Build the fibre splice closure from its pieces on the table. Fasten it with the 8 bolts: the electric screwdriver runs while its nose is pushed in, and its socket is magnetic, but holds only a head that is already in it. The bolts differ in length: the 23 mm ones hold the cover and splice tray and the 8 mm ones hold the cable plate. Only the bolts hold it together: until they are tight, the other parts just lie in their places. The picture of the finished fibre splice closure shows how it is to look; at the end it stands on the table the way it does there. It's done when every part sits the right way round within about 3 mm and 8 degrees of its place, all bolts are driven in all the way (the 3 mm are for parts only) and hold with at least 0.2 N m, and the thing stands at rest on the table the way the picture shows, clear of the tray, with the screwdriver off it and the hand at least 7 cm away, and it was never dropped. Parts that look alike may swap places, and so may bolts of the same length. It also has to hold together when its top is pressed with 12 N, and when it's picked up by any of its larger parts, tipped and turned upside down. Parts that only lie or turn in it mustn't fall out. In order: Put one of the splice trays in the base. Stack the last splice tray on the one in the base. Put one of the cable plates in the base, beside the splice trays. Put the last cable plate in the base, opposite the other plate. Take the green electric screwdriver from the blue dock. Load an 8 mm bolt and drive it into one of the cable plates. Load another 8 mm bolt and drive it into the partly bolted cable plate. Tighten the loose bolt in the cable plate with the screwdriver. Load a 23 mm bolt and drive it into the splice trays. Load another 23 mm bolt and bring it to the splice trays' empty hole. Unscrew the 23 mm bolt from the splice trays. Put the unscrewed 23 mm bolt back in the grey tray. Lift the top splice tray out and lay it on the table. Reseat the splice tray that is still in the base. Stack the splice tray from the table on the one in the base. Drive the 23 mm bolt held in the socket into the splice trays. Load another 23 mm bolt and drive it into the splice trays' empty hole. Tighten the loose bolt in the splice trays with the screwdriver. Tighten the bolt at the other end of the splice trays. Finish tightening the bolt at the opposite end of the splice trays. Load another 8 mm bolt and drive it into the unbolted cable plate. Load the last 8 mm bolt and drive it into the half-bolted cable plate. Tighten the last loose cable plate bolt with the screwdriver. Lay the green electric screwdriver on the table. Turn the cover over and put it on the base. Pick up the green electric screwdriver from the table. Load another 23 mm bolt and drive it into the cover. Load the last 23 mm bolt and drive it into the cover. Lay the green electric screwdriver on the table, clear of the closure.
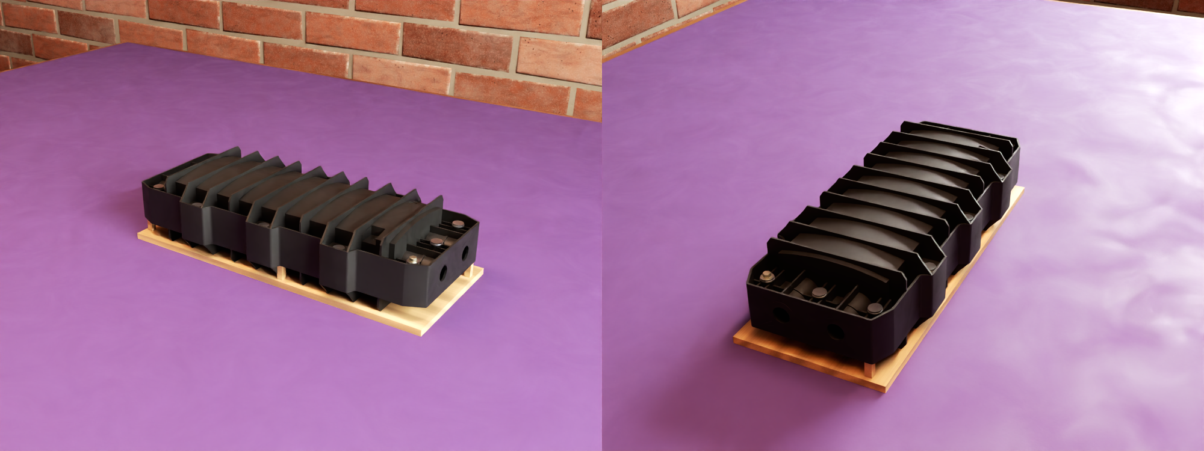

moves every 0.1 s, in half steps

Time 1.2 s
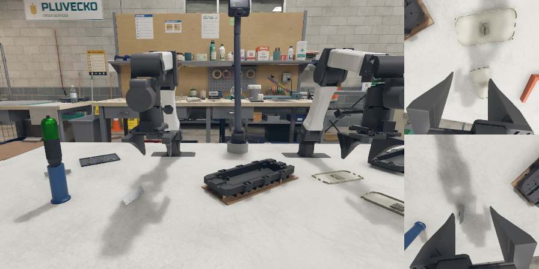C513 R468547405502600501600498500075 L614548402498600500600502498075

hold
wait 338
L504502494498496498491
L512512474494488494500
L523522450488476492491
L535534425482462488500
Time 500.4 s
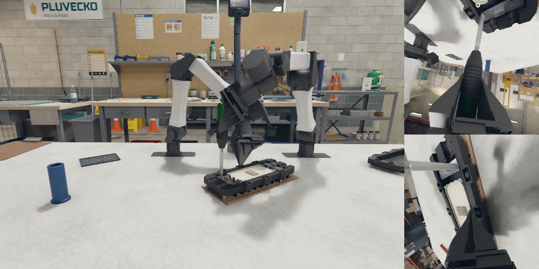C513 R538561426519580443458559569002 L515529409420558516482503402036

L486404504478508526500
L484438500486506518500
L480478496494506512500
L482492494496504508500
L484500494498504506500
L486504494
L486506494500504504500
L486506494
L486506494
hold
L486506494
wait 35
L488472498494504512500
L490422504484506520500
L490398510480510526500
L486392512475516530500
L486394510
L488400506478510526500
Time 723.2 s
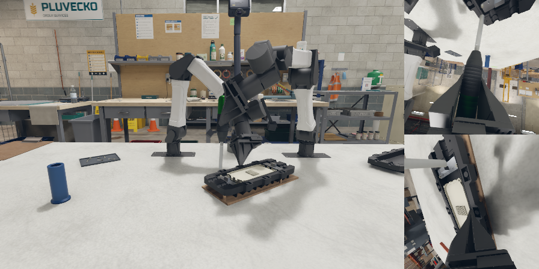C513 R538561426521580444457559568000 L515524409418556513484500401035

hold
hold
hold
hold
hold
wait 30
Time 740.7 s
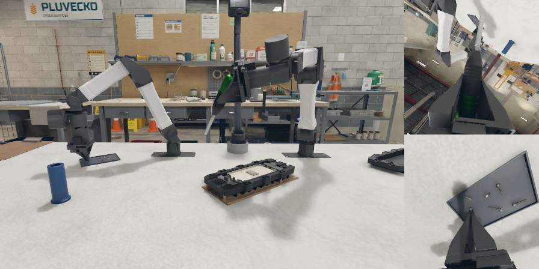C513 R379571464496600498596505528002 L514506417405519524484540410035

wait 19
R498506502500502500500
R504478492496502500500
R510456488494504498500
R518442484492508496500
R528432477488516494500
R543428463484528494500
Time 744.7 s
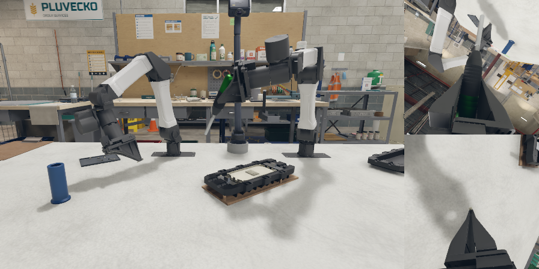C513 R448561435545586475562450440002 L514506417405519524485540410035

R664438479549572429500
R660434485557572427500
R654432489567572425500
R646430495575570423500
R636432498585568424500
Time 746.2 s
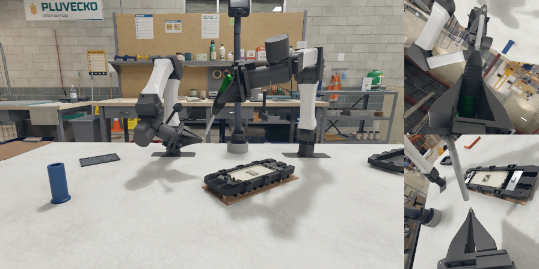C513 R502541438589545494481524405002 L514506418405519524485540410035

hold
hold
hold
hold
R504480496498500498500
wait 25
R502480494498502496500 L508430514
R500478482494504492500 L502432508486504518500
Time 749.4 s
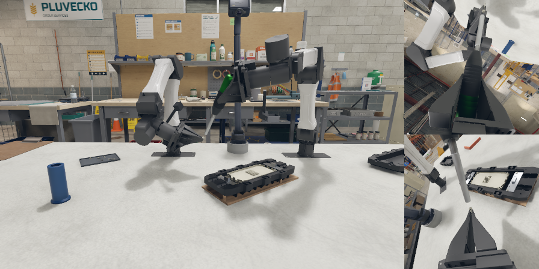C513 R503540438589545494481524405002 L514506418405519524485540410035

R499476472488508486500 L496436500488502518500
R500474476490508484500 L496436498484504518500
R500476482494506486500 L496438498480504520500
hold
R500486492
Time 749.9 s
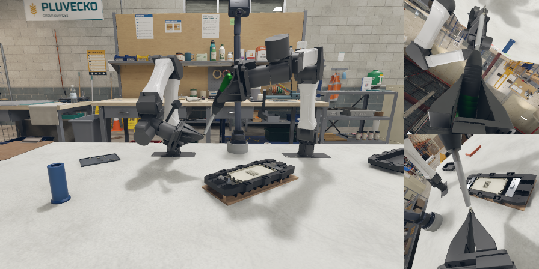C513 R503538436591540491480523405002 L513505417405518524484539409035

hold
hold
hold
hold
R500492494
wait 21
R500492490498502496500 L498442502482504518500
R498490482498506494500 L496438498478504520500
hold
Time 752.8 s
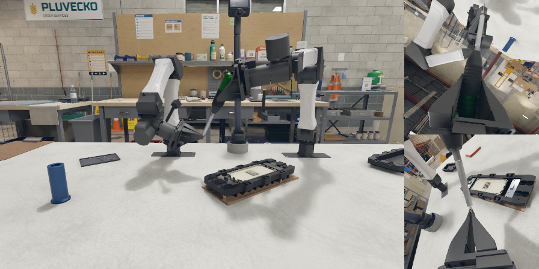C513 R503537436592539490480523405002 L513504417404517524484538409035

R498496488498502498500 L500446502484504516500
R500500496498500500500 L502450506488504514500
R500502500 L502452506488504512500
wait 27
R500498498
R500490496498500496500
R502484494496502492500
R502480492496502490500
R502476490496504488500 L500454506
R500472488494504486500 L498462508490504510500
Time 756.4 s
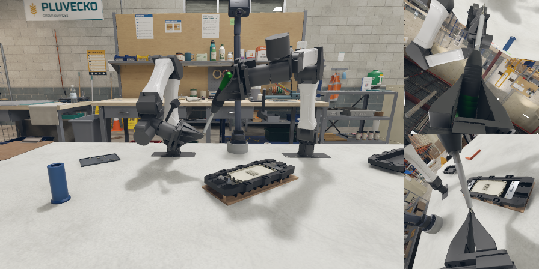C513 R503536435592537489480523405002 L513504417404517524484537409035

R500468488492504484500 L498470510494506508500
R500462486492506482500 L496480514496506506500
R500452482490508478500 L496490516500506502500
R498438478487510470500 L496504520506506498500
R498424474485512464500 L494516522510508496500
R497412470481514458500 L494526526512508492500
R497408468481514456500 L491532528514508490500
R497408466481514456500
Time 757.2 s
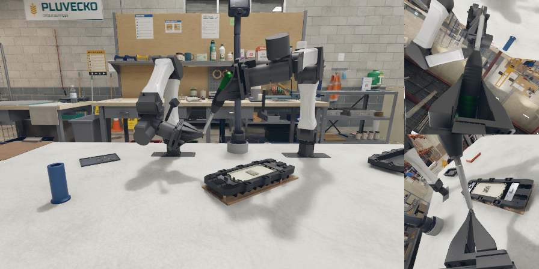C513 R503535435593534489480524405002 L513505417405517524483537409035

R497422470483512464500 L494524524512508494500
R496452478486508478500 L496506516506506498500
R496474486490504490500 L498490510500504502500
R496484490494502494490 L500480508496504506500
R498488492496502496500 L500474508
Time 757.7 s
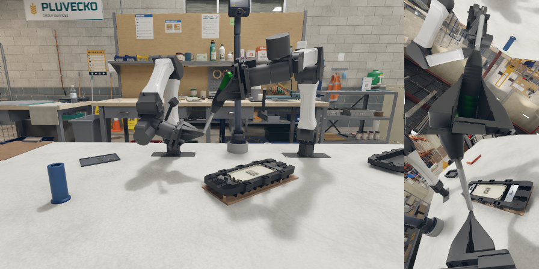C513 R503534434594533488479523405000 L513504417404517524483538409035

L498474508494504506500
R498486492
hold
hold
hold
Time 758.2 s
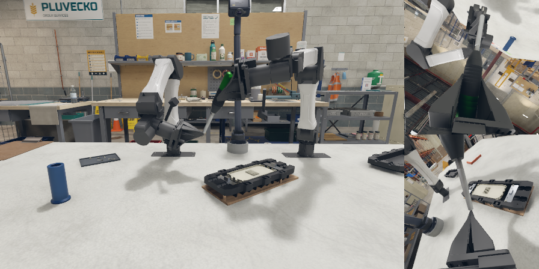C513 R503535434593533488479523405000 L513504417404517524483538409035

L498474508
hold
hold
L498474508
hold
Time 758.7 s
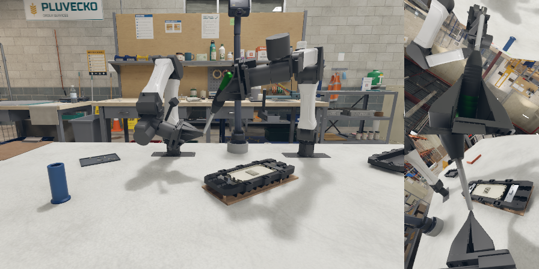C513 R503535435593534488479523405000 L513504417404517524483538409035

hold
hold
R498484492496502494514
R498484492496502494510
hold
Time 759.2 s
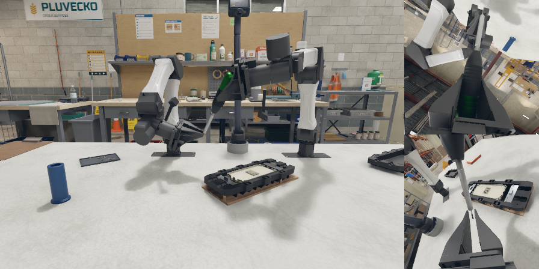C513 R503535434593533488479522405010 L513505417404517524484538409035

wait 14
R496490498498500498500 L498468508492504508500
R492498506500496502500 L498458506490504512500
R484504516500492506500 L498454506488504512500
R474506520502490506497 L500452506
R464506519502492506495
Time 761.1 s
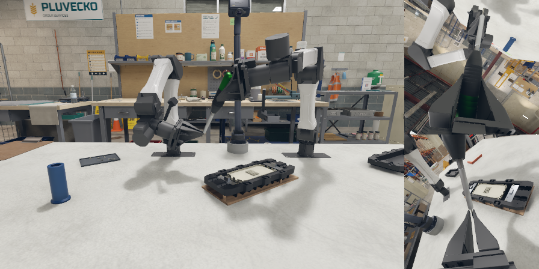C513 R501535435593534488480522405005 L513504417404517524484538409035

R460502515502494504505
R464498511502496502500
R474498506502498502500
R484498502502498502500
R492498498
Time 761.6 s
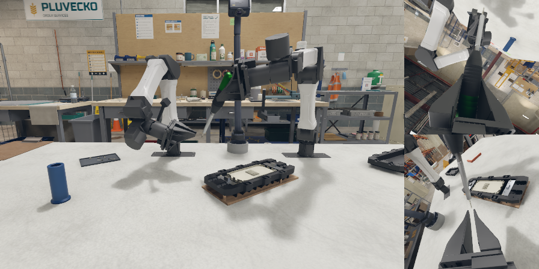C513 R495536436593535488479523405010 L513504417404517524484538409035

hold
R494498496502500500500
hold
hold
hold
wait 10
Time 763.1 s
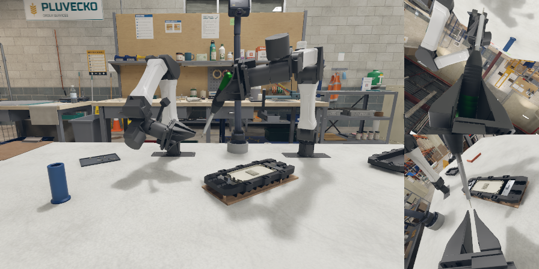C513 R495536436593535488479523405010 L513504417404517524484538409035

hold
hold
hold
hold
hold
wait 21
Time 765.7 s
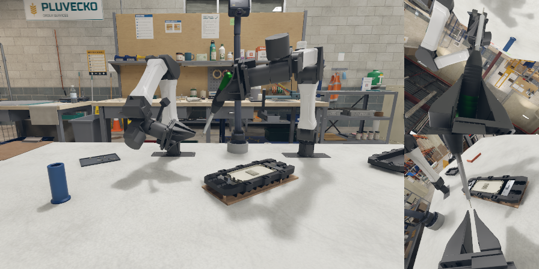C513 R495536436593535488479523405010 L513504417404517524484538409035

hold
hold
hold
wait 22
R496500500502498500503
R500506494494492506503 L512452502480502510500
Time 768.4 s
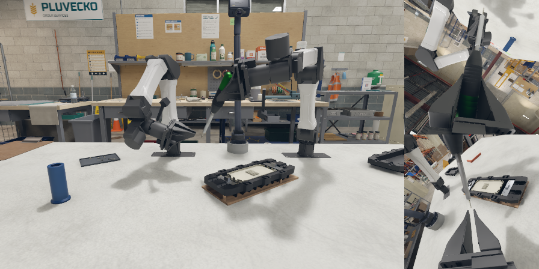C513 R495536436593535488479523405010 L513504417404517524484538409035

R502516488482480514497 L530452497470498505500
R508522474466464523497 L556464491458496497500
R515530460451450531500 L582478485450496489500
R527536442437436537497 L614484484444496483500
R539542429429424539500 L638486490438500479500
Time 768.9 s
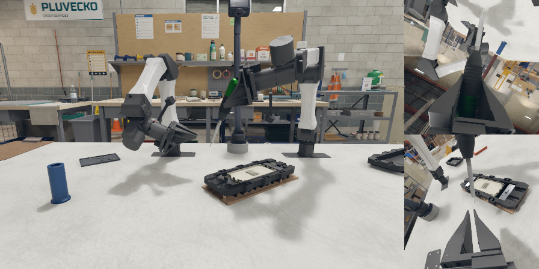C513 R498538431590543499495508400006 L520511415406527520488530405035

R555548419423418539500 L652484507438508475500
R572554413421416537500 L654482525442514475500
R586558416421416533500 L649478543448520475500
R598560418424418527500 L641472553452524477500
R607562422424422523500 L623476552460524483500
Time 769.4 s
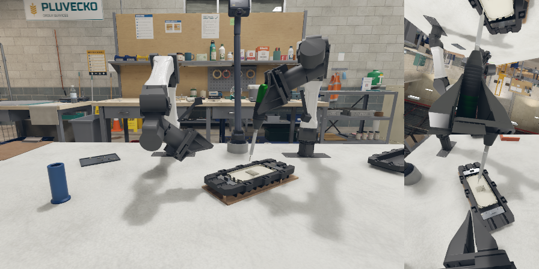C513 R512543417577562517543470415004 L546516414414549514490510401035

R615562428426426519505 L603486548468520487500
R621562438430430515505 L571494531472516495500
R625558442432434513497 L542502513474510502500
R627556450436438509500 L520508506480506506500
R625556458440444505506 L506504504484502508500
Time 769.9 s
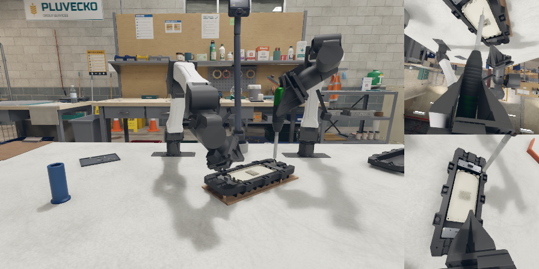C513 R536550407564574520574448457000 L560520419419557514484502401035

R611554468450452503500 L498492500484502510500
R592554478460464501500 L496478498
R562558487474476502500 L494468494482502512500
R532564499488486504500
R512562500496492506500 L496466496
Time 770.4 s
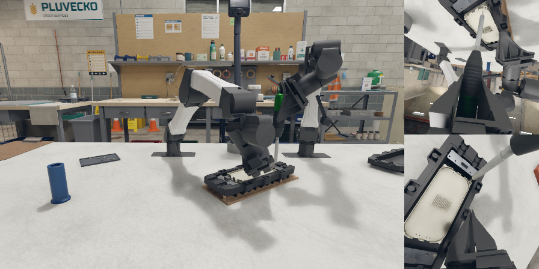C513 R553557406560578518580442486002 L561523420420558515484503401035

R502558498500498506500
R498554500
R496552502
hold
R496542500502500504500
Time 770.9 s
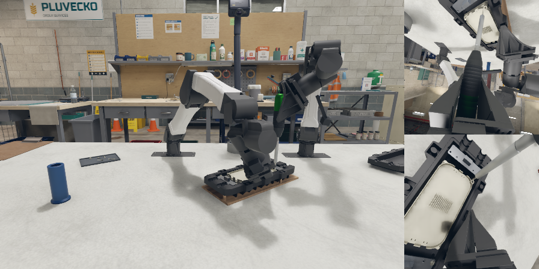C513 R554560406559579519581443486002 L561523420420558515484503401035

hold
hold
R494544500502500508500
R490552500502500510500
R486562500502500514500
R480570498502500518500
R480574500
hold
R480572500502498518500
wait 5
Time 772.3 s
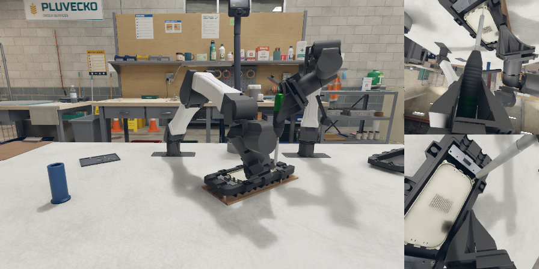C513 R553561406558579519581443486002 L561523420420558515484502401035

hold
hold
hold
hold
hold
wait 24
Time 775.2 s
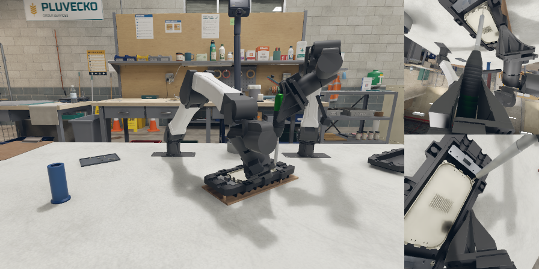C513 R553561406558579519581443486002 L561523420420558515484502401035

hold
hold
hold
hold
hold
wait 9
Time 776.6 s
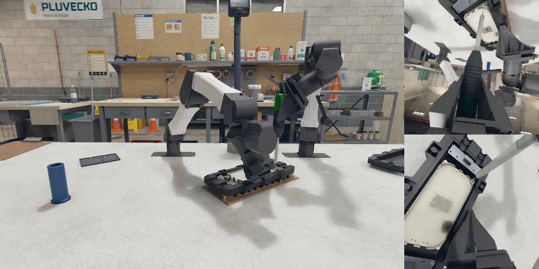C513 R553561406559579519581443486002 L561523420420558515484502401035

hold
hold
hold
hold
hold
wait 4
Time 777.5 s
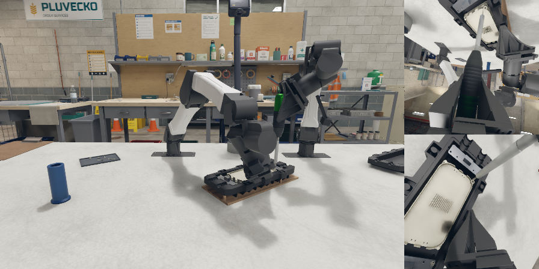C513 R553561406559579519581443486002 L561523420420558515484502401035

hold
hold
hold
hold
hold
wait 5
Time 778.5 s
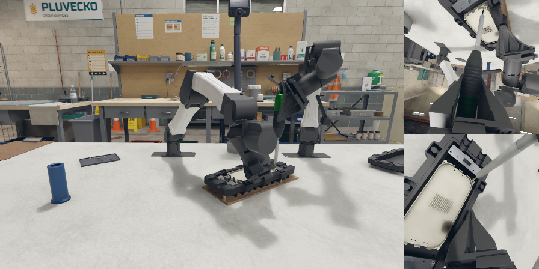C513 R553561406559579519581443486002 L561523420420558515484502401035

hold
hold
hold
hold
hold
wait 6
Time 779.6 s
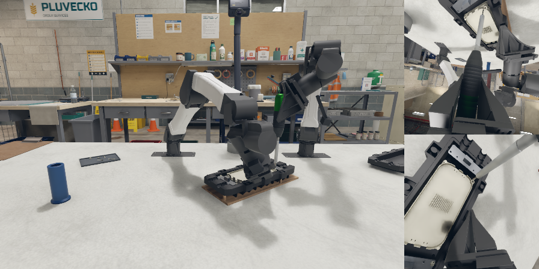C513 R553561406559579519581443486002 L561523420420558515484502401035

hold
hold
hold
hold
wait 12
L494464498
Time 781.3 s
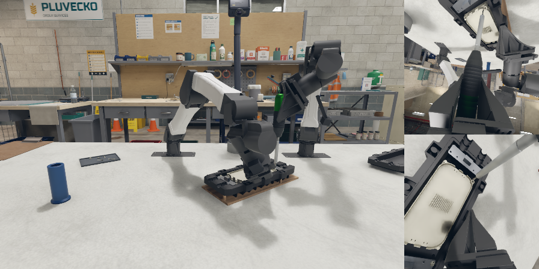C513 R553561406559579519581443486002 L561523420420558515484502401035

L492456502486502514500
L490450506
hold
L488452506
L490454504488502514500
hold
L490458502
hold
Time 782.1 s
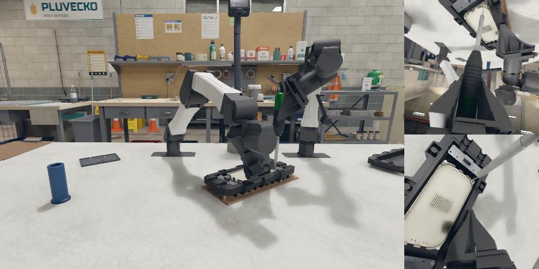C513 R553561406559579519581443486002 L561523420420558514484502401035

hold
hold
hold
hold
hold
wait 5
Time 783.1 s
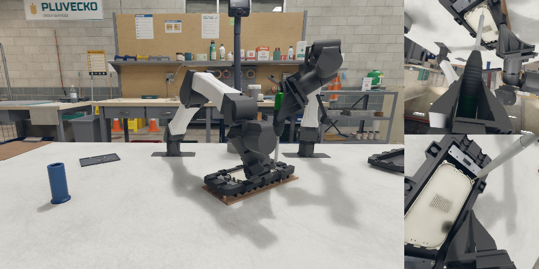C513 R553561406559579519581443486002 L561523420420558514484502401035

hold
hold
hold
hold
hold
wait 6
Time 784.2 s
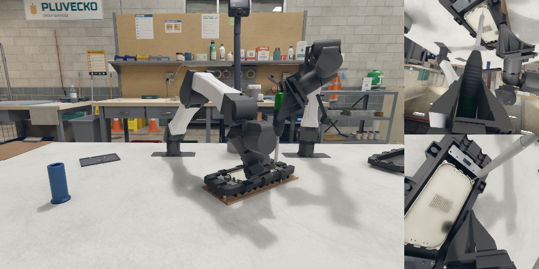C513 R553561406559579519581443486002 L561523420420558514484502401035

hold
hold
hold
hold
hold
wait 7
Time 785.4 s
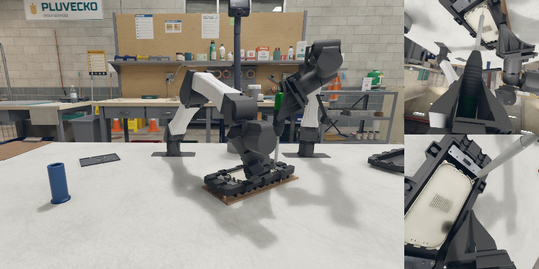C513 R553561406559579519581443486002 L561523420420558514484502401035

hold
hold
hold
L488462500
L486468498488506514500
L486470498
L486472496
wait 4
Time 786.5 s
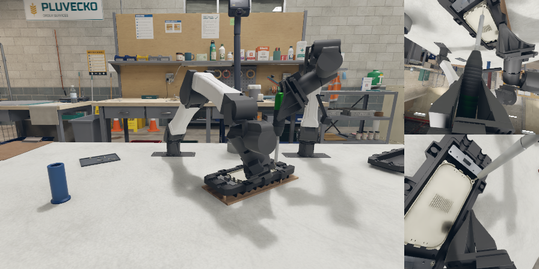C513 R553561406559579519581443486002 L561523420420558514483501401035

hold
hold
hold
hold
hold
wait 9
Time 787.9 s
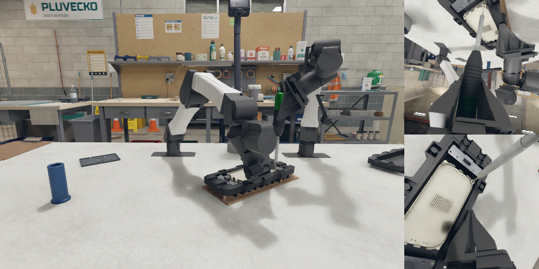C513 R553561406559579519581443486002 L561523420420558514483501401035

hold
hold
hold
hold
hold
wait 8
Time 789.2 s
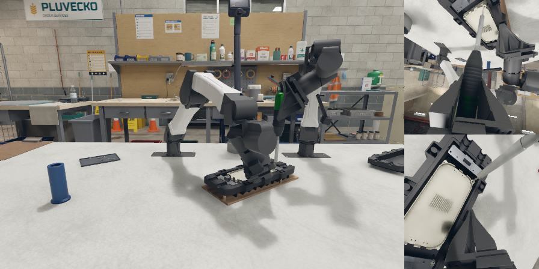C513 R553561406559579519581443486002 L561523420420558514483501401035

hold
hold
hold
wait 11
L486470496488506514500
hold
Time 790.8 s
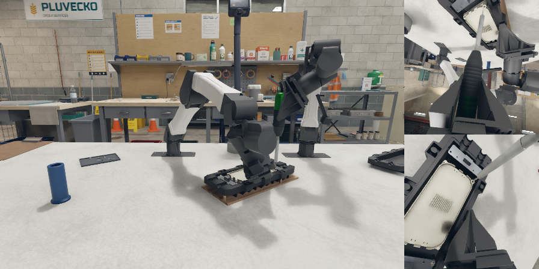C513 R553561406559579519581443486002 L561523420420558514483501401035

L486470498490504514500
L486470500492502512500
hold
hold
hold
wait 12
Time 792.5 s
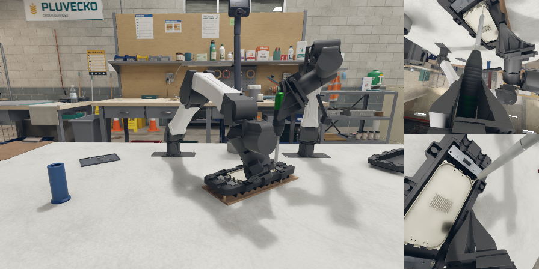C513 R553561406559579519581443486002 L561523420420558515482500402035

hold
hold
hold
hold
hold
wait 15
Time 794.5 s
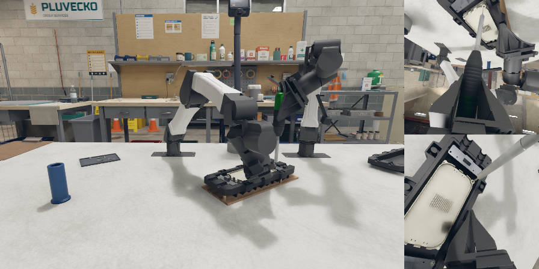C513 R553561406559579519581443486002 L561523420420558515482500402035

hold
hold
hold
hold
hold
L486470496488506514500
hold
L486470498490504514500
L486470498492502512500
L486470500494502512500
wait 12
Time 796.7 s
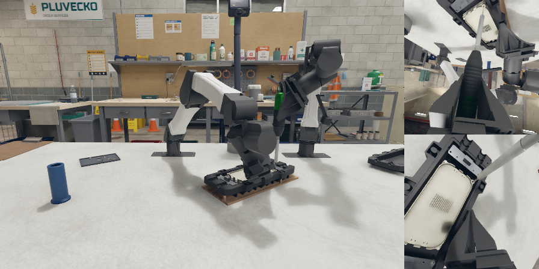C513 R553561406559579519581443486002 L561523420420558515482500402035

hold
hold
hold
hold
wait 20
L486472498
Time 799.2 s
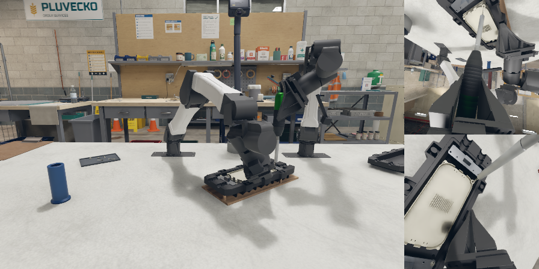C513 R553561406559579519581443486002 L561523420420558515482500402035

L486480496496502512500
L484492492500502510500
L484498492502502508500
L486502492504502506500
L488506492506500506500
L490506494504500504500
L492502496
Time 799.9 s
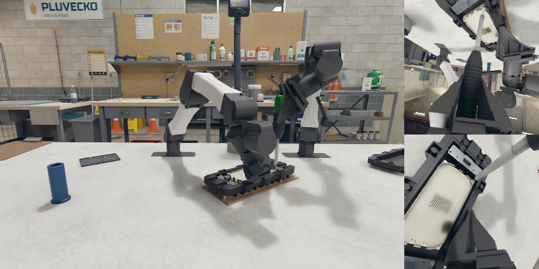C513 R553561406559579519581443486002 L561525420420558516482503402035

hold
hold
hold
hold
hold
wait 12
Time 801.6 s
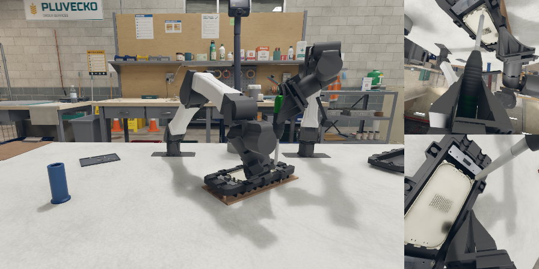C513 R553561406559579519581443486002 L561525420420558516482503402035

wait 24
L490488496496504508500
L488474494488506514500
L486470496
L488470498490504514500
L488470500494502512500
hold
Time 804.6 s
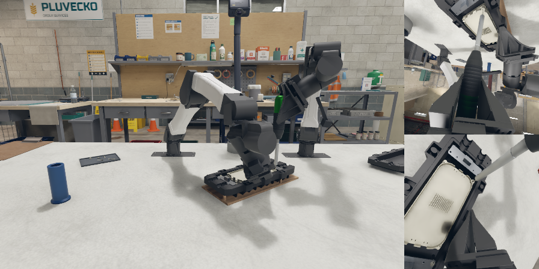C513 R553561406559579519581443486002 L561525420420558516482502402035

hold
hold
hold
hold
hold
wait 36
